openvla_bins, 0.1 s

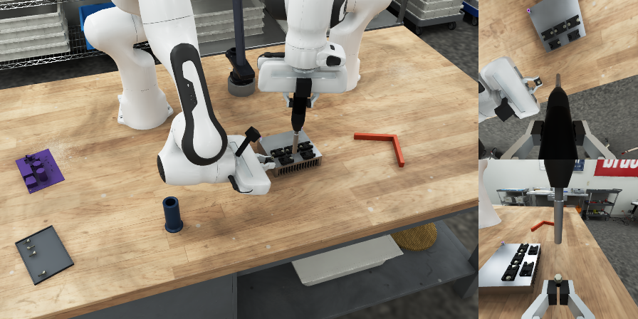R 76 8 1154, 93 -5 37, 32 63 -71, 3. L 144 -136 1054, 0 77 63, 100 3 -3, 34. Camera 917, 0 -74 -68

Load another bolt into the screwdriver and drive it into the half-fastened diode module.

139 128 133 131 131 125 14 128 128 128 128 128 128 0
